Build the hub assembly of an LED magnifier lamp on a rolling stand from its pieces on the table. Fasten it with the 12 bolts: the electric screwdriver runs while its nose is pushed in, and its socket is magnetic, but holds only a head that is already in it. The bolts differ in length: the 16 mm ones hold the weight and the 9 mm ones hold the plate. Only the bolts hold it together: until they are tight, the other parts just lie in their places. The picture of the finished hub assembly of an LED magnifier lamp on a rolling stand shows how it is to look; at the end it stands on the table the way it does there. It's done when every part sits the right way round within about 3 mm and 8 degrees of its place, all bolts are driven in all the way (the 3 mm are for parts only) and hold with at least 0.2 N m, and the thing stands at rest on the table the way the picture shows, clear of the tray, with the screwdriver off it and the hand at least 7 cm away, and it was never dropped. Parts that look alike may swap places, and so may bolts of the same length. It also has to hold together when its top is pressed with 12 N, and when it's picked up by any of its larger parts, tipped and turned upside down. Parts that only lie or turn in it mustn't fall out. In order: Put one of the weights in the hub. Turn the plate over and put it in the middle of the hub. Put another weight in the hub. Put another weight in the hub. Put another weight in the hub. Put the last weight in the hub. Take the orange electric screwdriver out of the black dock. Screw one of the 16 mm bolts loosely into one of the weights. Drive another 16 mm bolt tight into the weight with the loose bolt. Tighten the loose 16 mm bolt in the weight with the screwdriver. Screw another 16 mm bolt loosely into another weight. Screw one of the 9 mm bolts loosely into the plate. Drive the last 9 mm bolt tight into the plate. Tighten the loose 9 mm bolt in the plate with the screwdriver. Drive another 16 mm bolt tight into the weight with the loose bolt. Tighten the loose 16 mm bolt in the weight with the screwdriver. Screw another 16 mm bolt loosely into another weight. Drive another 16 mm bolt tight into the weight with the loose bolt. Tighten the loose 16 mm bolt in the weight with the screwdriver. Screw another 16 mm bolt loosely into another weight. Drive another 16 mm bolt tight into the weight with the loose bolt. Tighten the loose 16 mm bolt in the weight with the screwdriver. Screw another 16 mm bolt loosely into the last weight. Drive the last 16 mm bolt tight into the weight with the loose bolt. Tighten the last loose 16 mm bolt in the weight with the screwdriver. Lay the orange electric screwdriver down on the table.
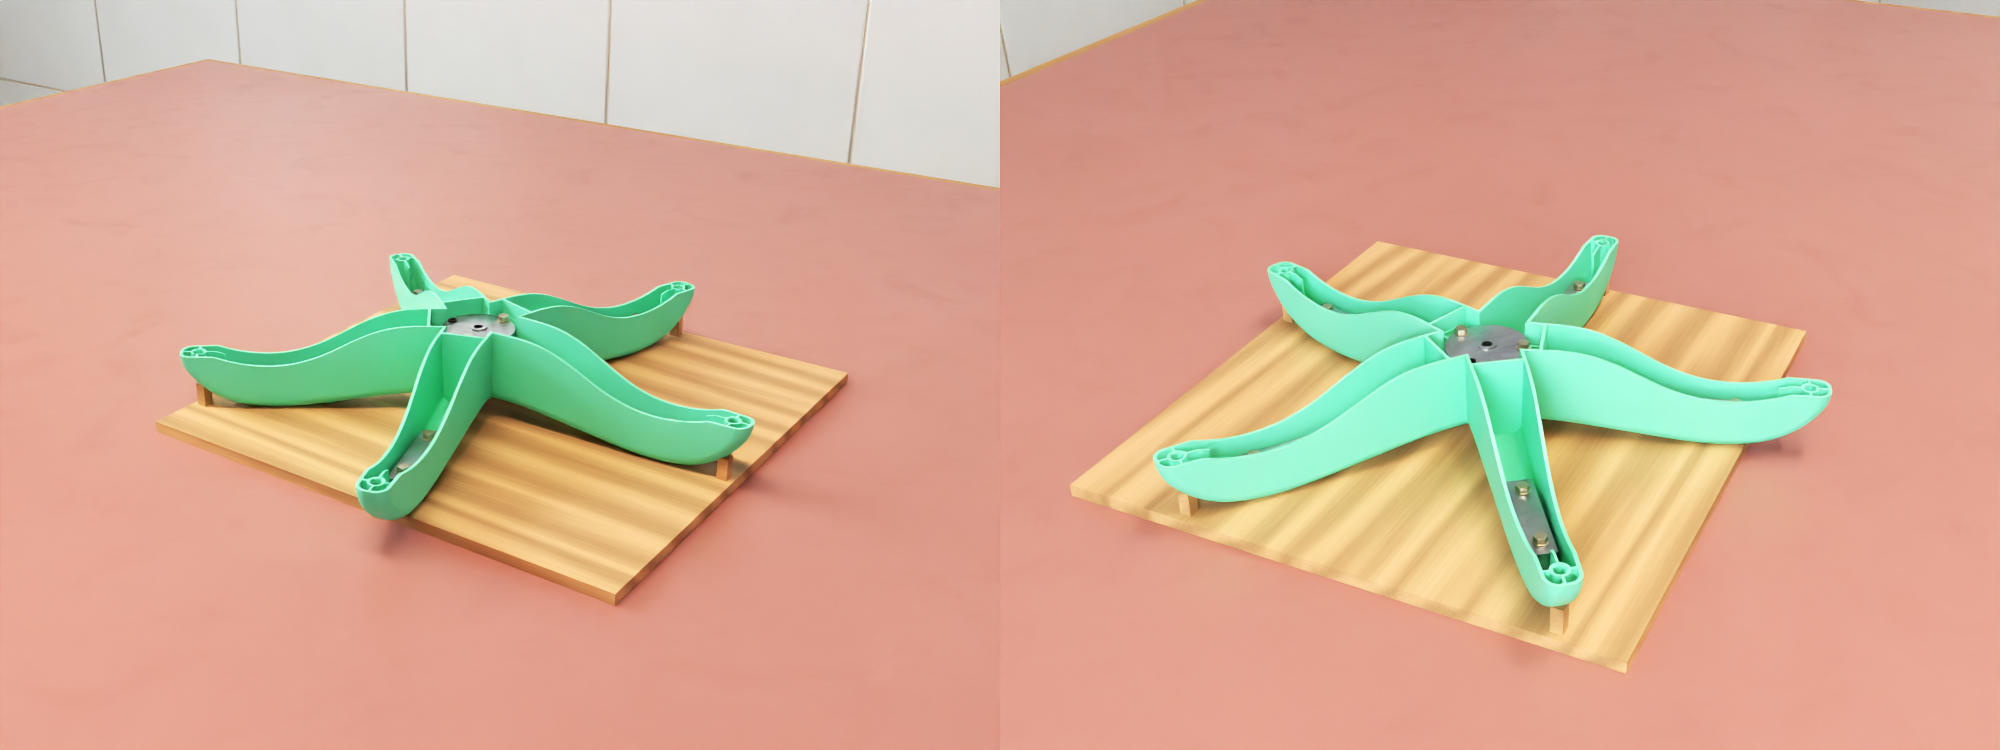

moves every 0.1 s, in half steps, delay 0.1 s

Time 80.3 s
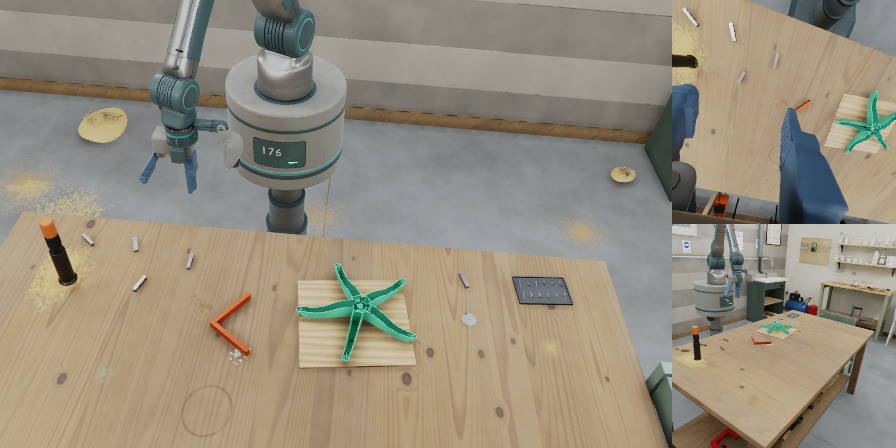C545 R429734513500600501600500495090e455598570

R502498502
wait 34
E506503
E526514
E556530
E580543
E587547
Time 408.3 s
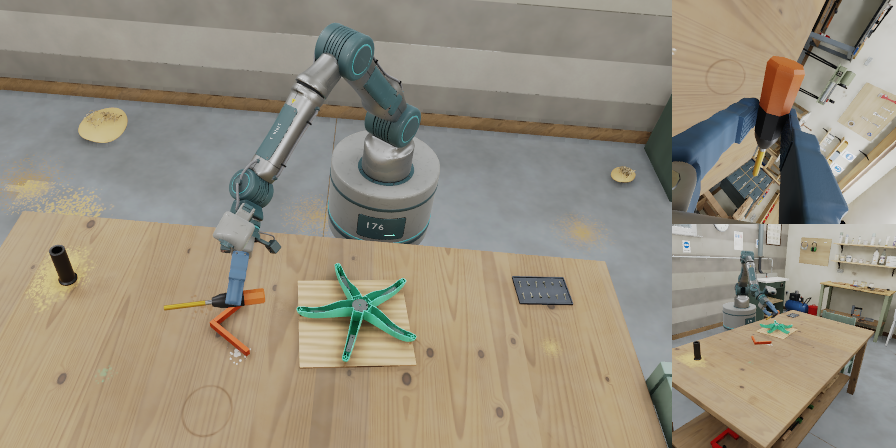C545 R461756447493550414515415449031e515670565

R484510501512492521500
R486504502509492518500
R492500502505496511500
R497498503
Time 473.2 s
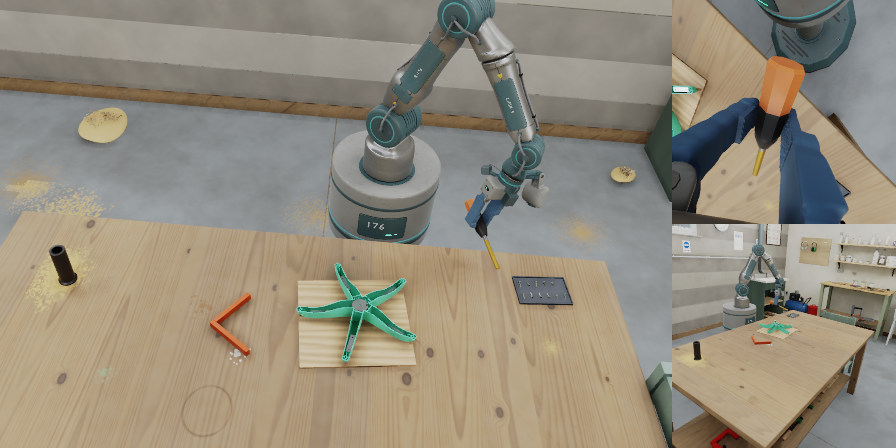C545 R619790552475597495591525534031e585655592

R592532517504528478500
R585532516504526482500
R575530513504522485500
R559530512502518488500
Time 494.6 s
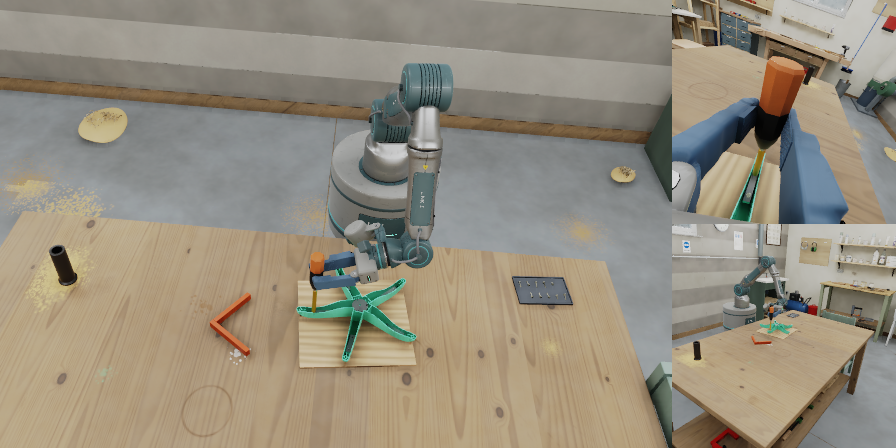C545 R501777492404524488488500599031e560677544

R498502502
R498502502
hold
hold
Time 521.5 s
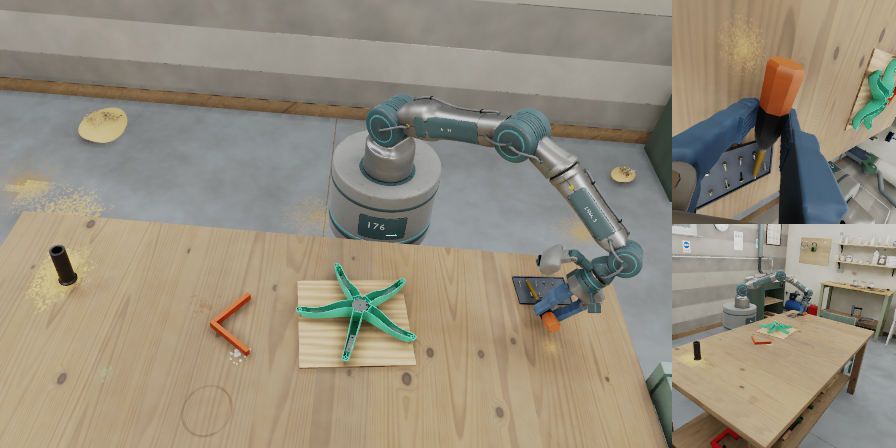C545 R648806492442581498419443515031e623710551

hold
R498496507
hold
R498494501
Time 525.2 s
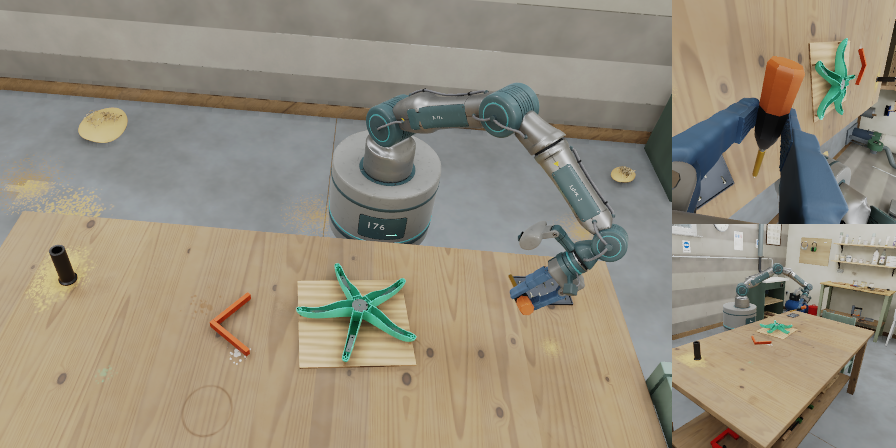C545 R625785486434575497430440538031e610692552

R404448494477522512500
R401448493477522513500
R402450493478522514500
R403452492476522515500
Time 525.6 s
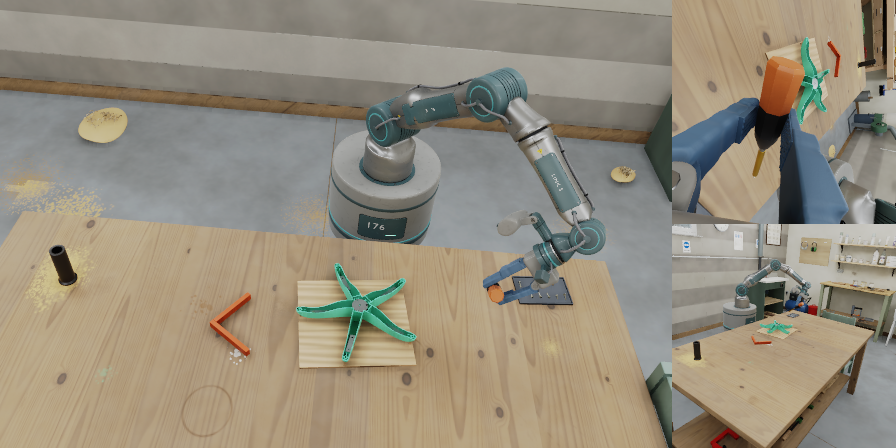C545 R603773483427568497444443560031e601683553

R404454491474522515500
R404456493473522515500
R404458494474522516500
R402462494473520516500
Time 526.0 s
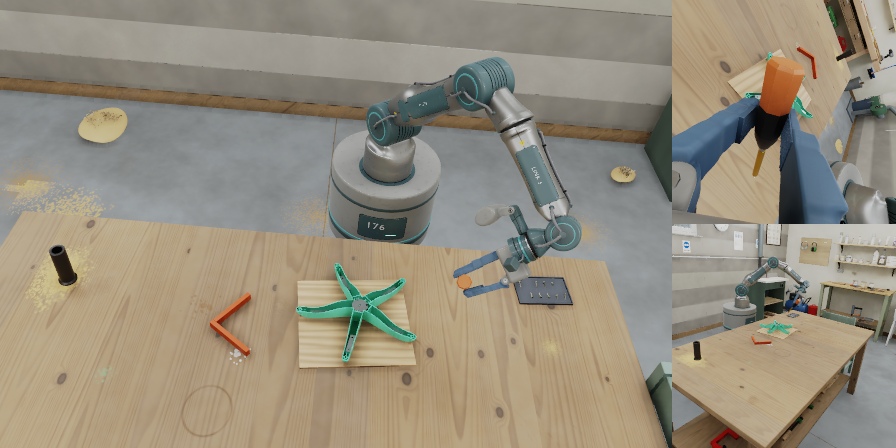C545 R584764481420560497460451577031e592677554

R404468493474520517500
R404472493473520518500
R406478492472520518500
R405484492471518518500
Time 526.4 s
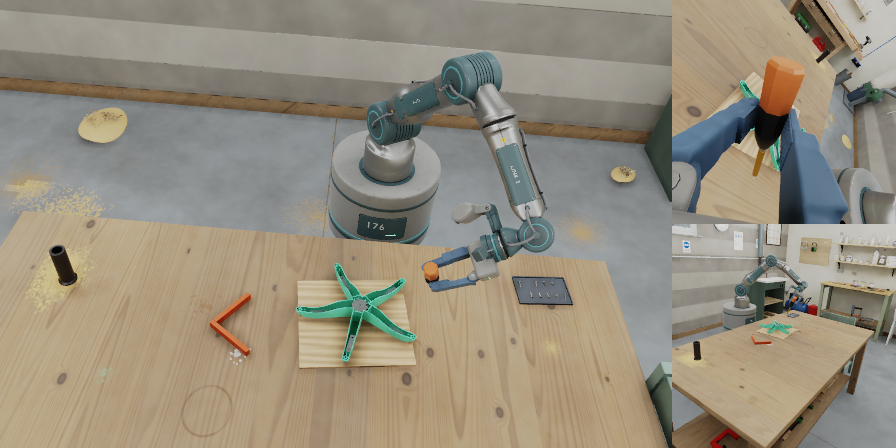C545 R566759480414551499476461589031e585675553

R408492493472516520500
R410498493473516519500
R412504490474516519500
R414510488476514518500
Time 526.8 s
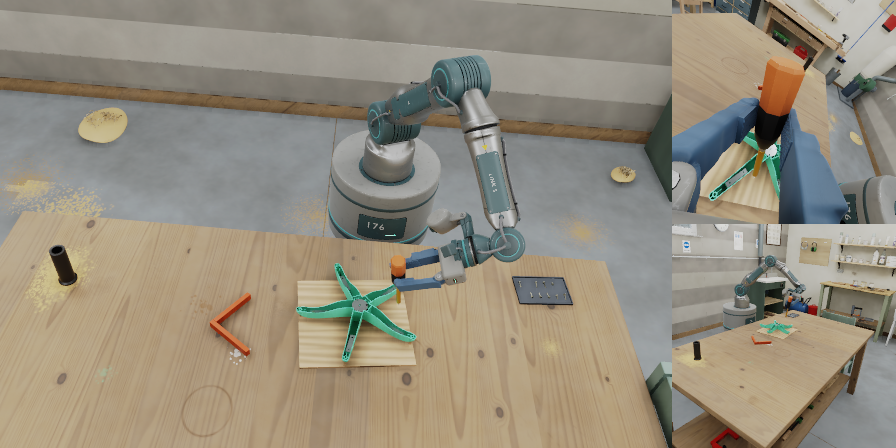C545 R545757478408538501493480598031e579675549

R425516487478510516500
R439520489482508514500
R454524492487506511500
R466528495492504508500
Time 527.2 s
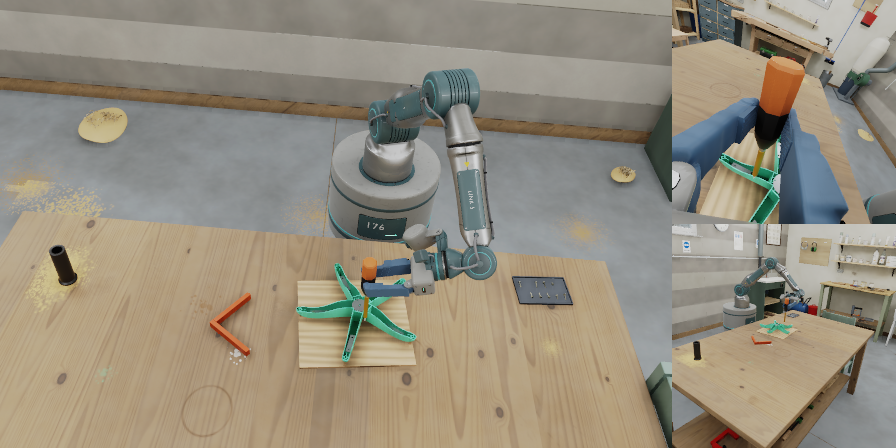C545 R529760475404528504503496600031e573680543

R480530498
R490530502496500502500
R496520502
R498506502
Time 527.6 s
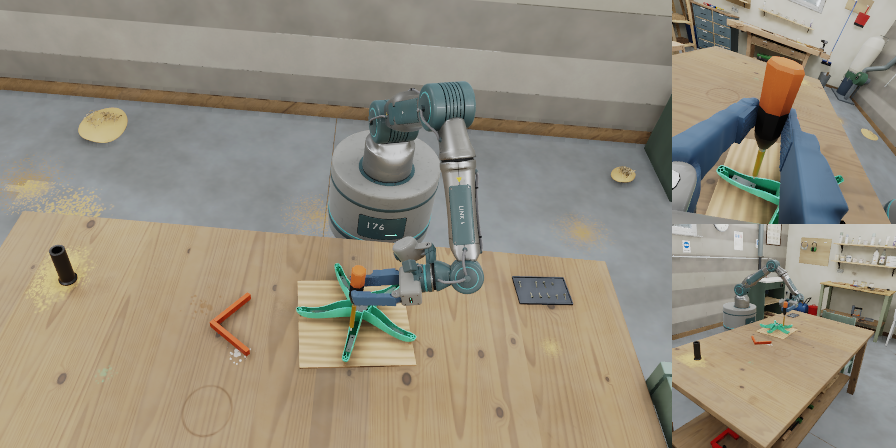C545 R524767474403524505505500600031e572685538

hold
hold
hold
hold
hold
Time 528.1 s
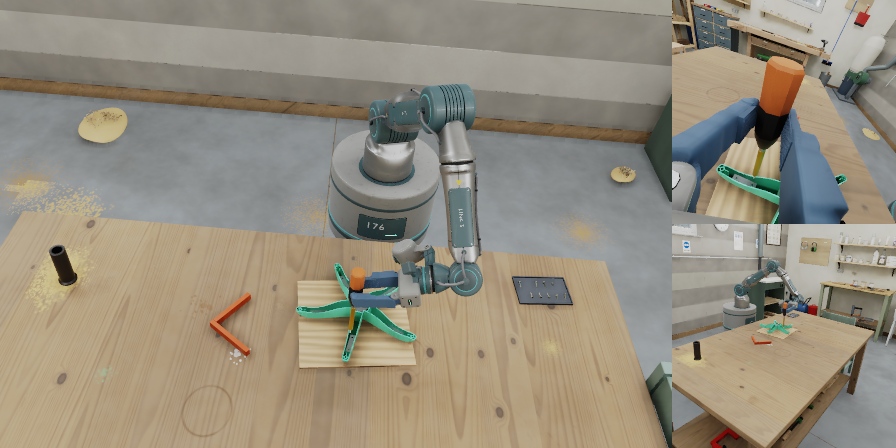C545 R524768474403524505505500600031e572685538

hold
hold
hold
hold
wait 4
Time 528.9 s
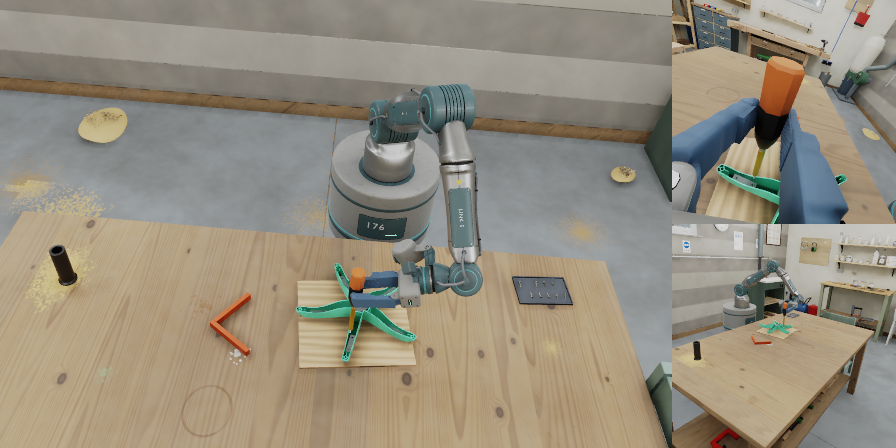C545 R524768474403524505505500600031e572685538

hold
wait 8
R500498502
R502500502
R506502504
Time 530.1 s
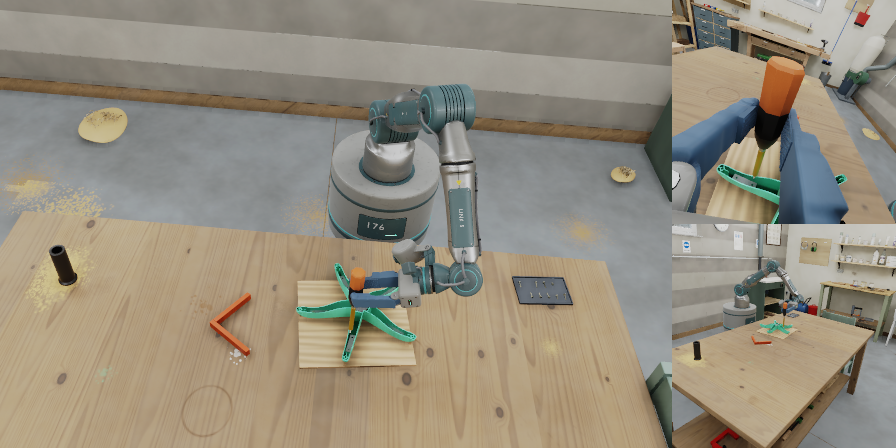C545 R524768474403524505505500600031e572685538

R508504504
R508506504
R504508502
R500508502
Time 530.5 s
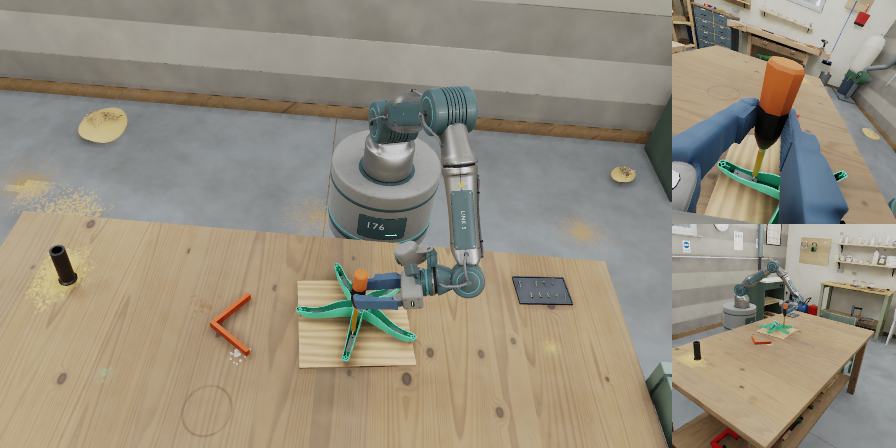C545 R526770474403524505505500600031e573686537

R498506502
R498504502
R500504502
R500504502
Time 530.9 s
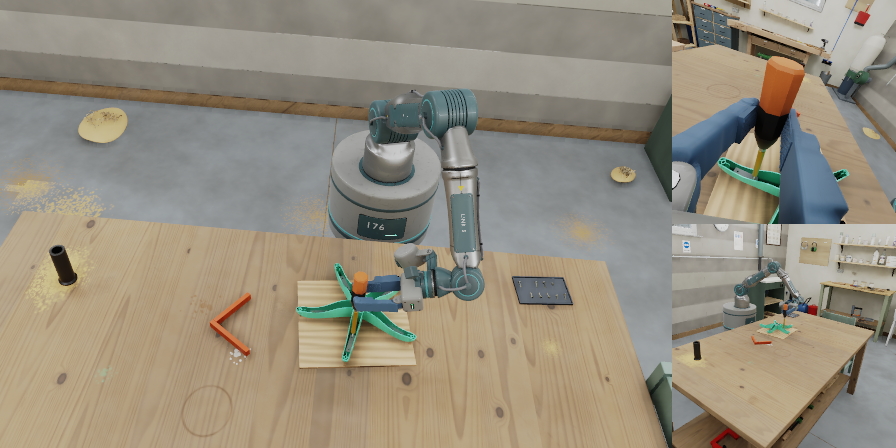C545 R526771474403524505505500600031e573688536

R500502502
R498500502
hold
R498500502
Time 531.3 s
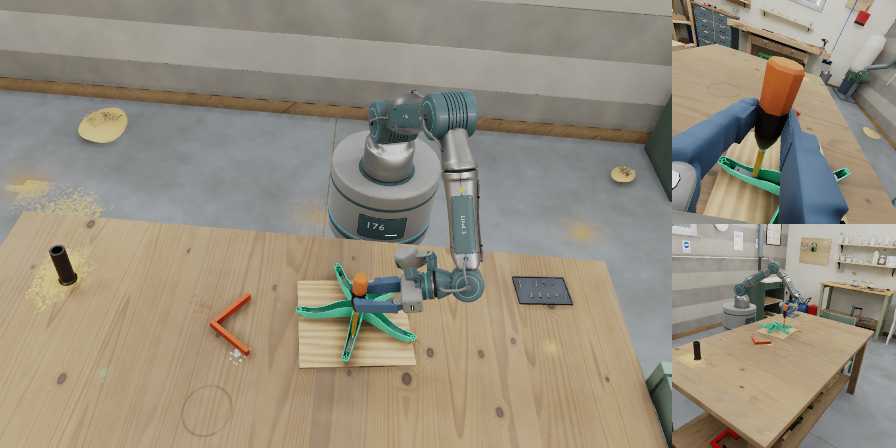C545 R526772474403524505505500600031e574688536

hold
R498500502
hold
hold
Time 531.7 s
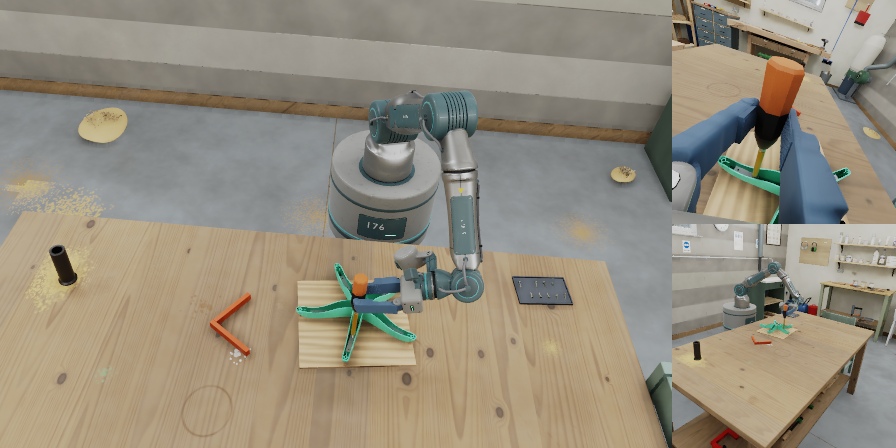C545 R526773474403524505505500600031e574689536

R498500500
R498502502
R498504502
R498496502
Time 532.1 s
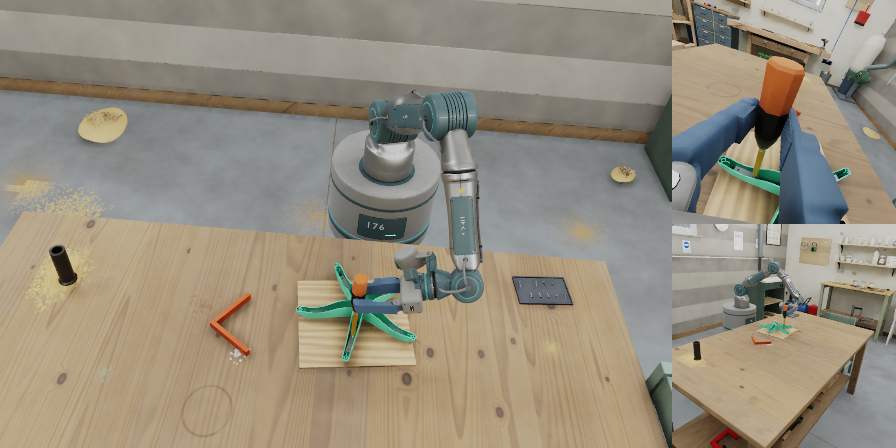C545 R526773474403524505505500600031e574689535

hold
hold
hold
hold
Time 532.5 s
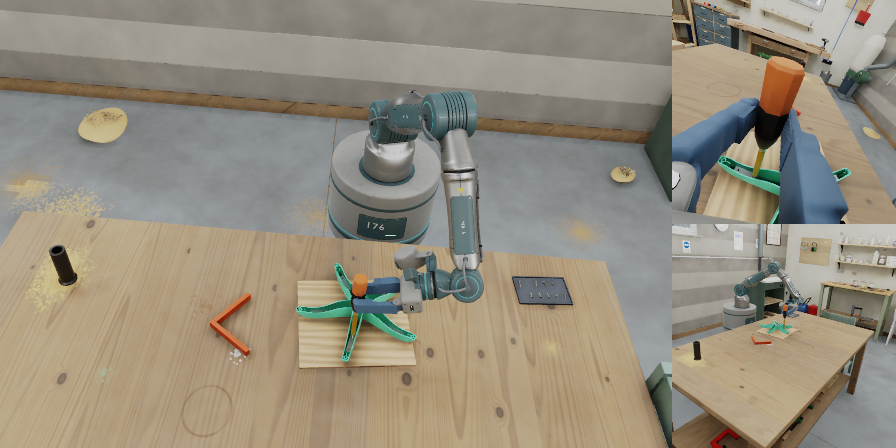C545 R526773474403525505505500600031e574689536

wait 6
R496498502
R494498504
hold
hold
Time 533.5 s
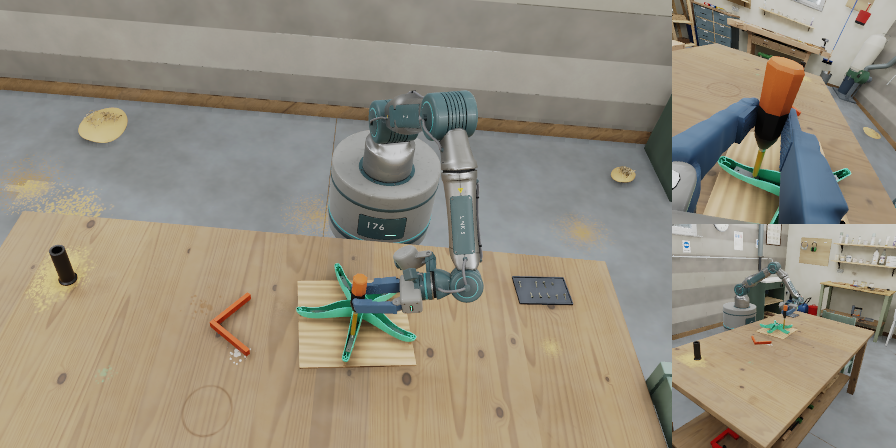C545 R526773474403525505505500600031e573688536

R502496502
R502496500
hold
R500498502
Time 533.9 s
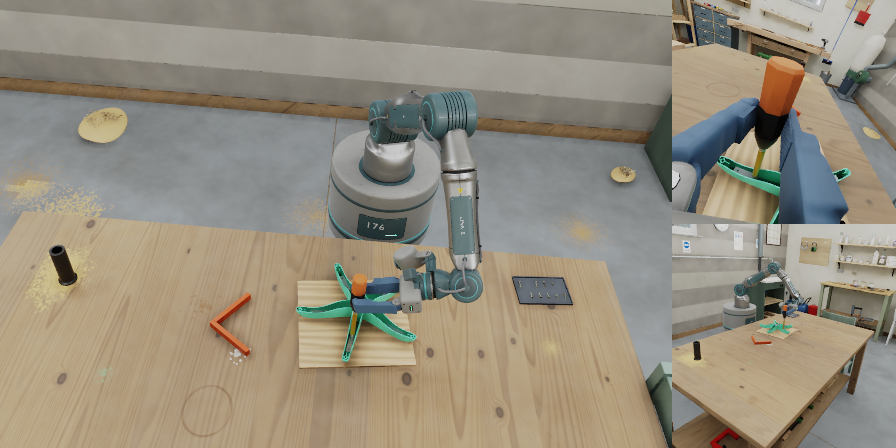C545 R526773474403524505505500600031e573689536

R498500502
R498500502
R498500504
hold
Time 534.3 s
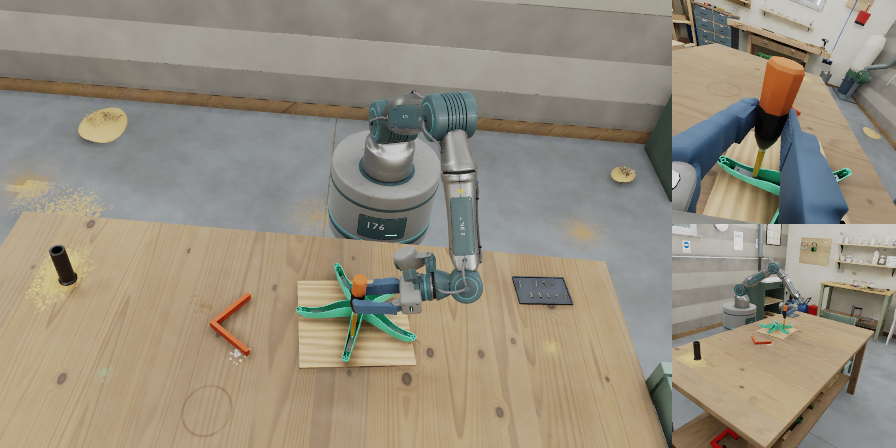C545 R526774474403524505505500600031e573689535

R498500504
R500500502
R500502502
hold
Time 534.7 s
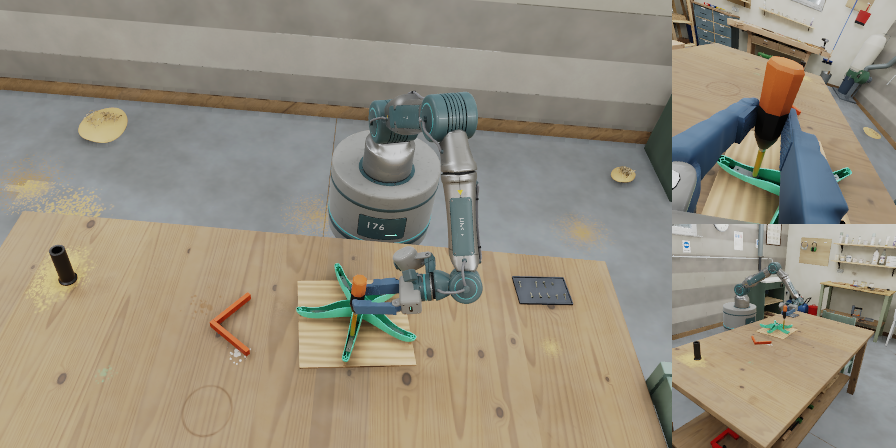C545 R526774474403524505505500600031e574689535

R500500502
R500500502
R498502502
hold
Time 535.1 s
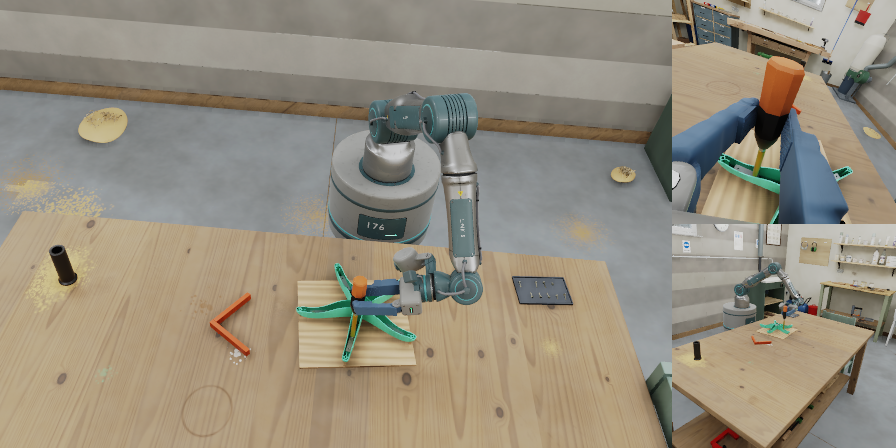C545 R526775474403524505505500600031e574690535

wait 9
R498498504
R496498504
hold
R496498504
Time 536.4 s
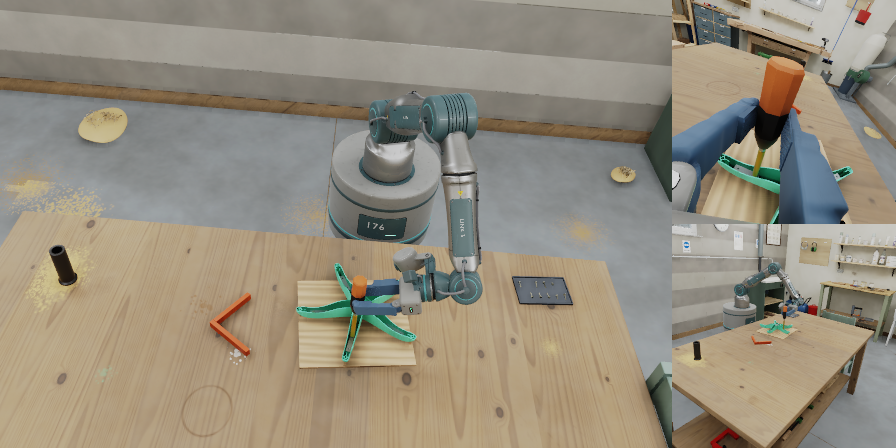C545 R526775474403525505505501600031e574690535

hold
R498498502
R500498502
hold
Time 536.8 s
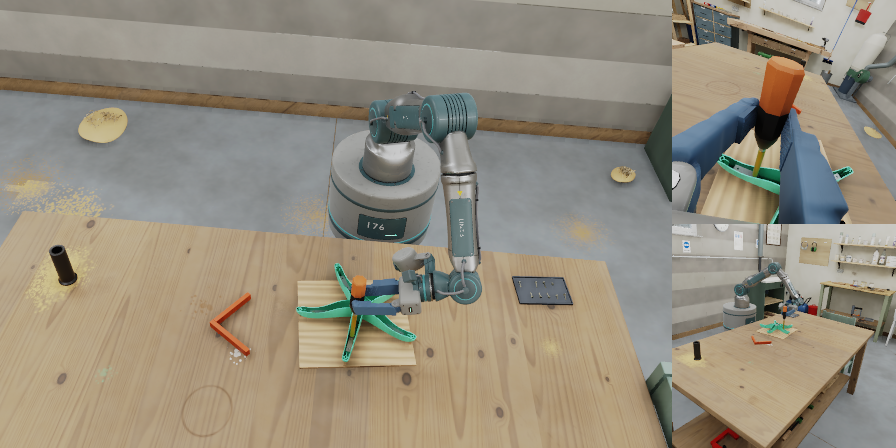C545 R526775474403525505505501600031e574689535

R500498502
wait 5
R498500502
hold
R498502502
R498504502
hold
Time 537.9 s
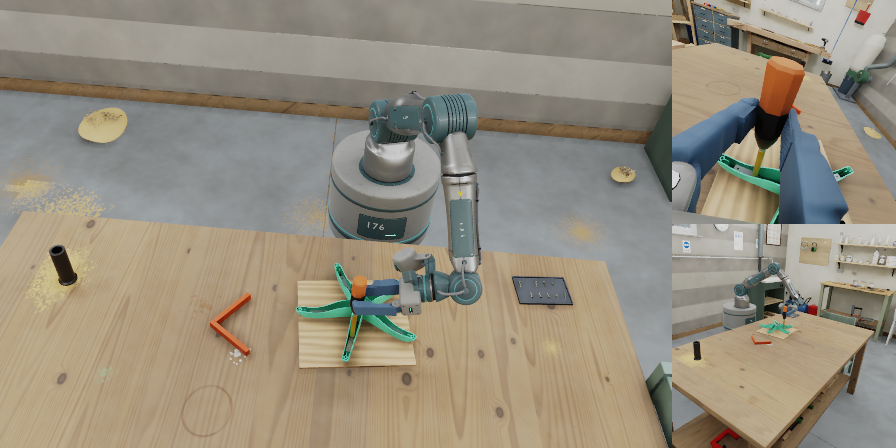C545 R526775474403524505505501600031e574690535

hold
R498502502
hold
hold
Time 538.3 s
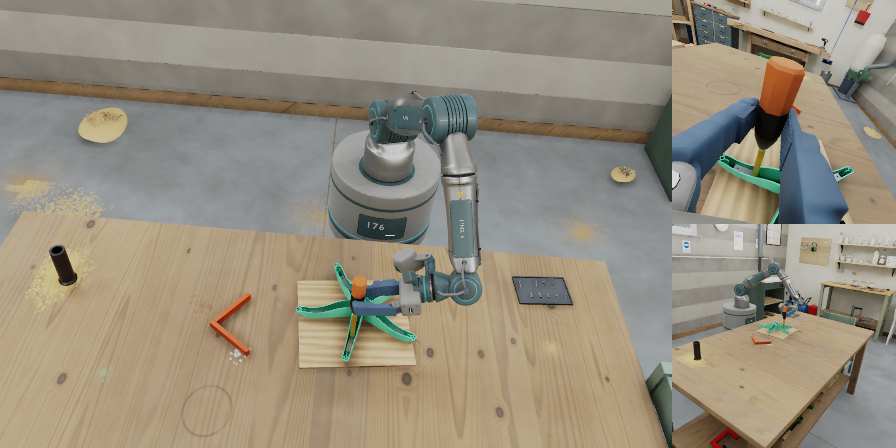C545 R526776474403524505505501600031e574690534

R498502502
hold
R498504502
hold
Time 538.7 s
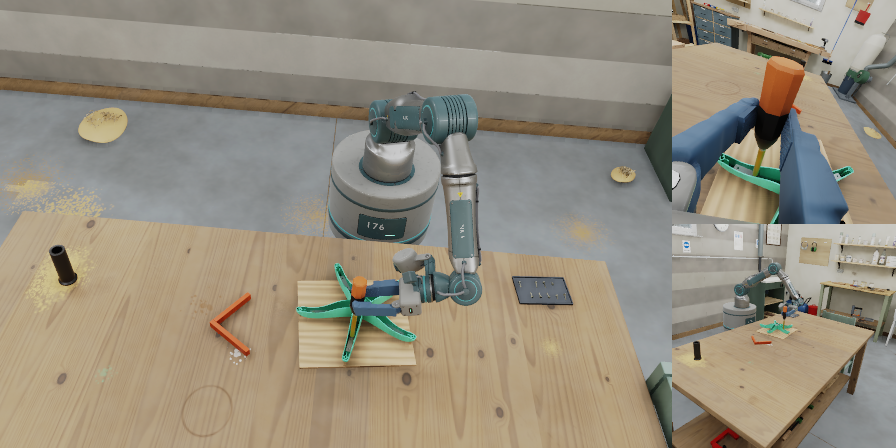C545 R526776474403524505505501600031e574690534

hold
hold
hold
hold
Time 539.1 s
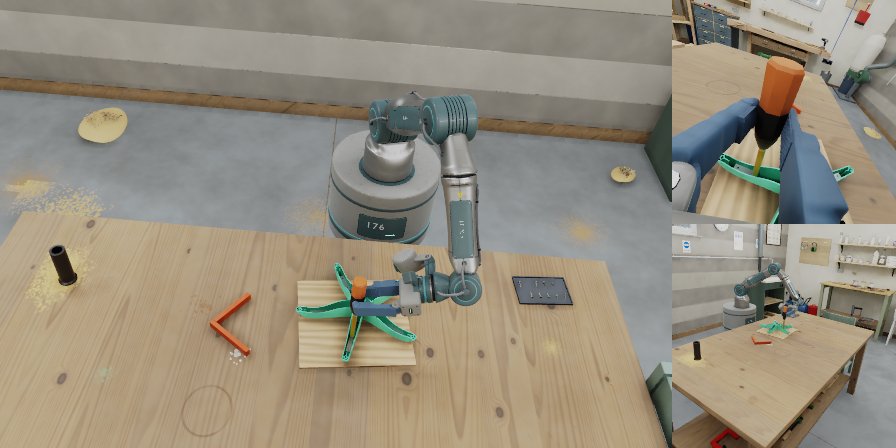C545 R526776474403524505505501600031e574690534

hold
hold
R498504502
hold
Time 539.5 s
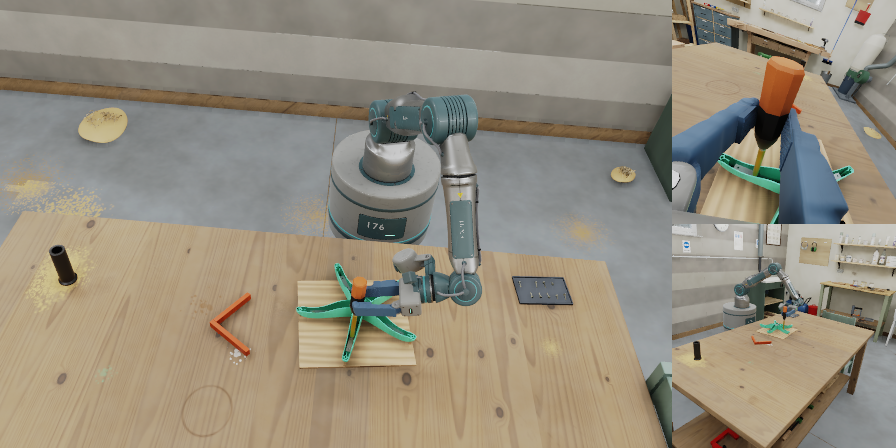C545 R526776474403524505505501600031e574690534

hold
hold
hold
hold
